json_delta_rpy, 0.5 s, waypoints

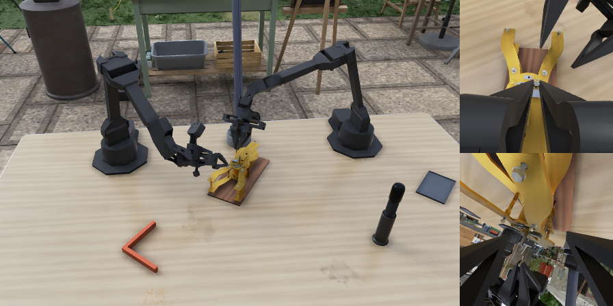R 255 -103 99, -34 76 -55, -68 -61 -42, 64. L 215 -36 133, 54 -31 -78, -52 -86 -2, 6. Camera 1282 -183 918, -79 9 -60, 11 99 0

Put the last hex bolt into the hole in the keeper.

{"right": {"position": {"x": 0.5, "y": 0.5, "z": 0.1}, "rotation": {"roll": 0.0, "pitch": -0.2, "yaw": 0.1}}, "left": {"position": {"x": -6.6, "y": -5.3, "z": -30.0}, "grip": 0.00}}
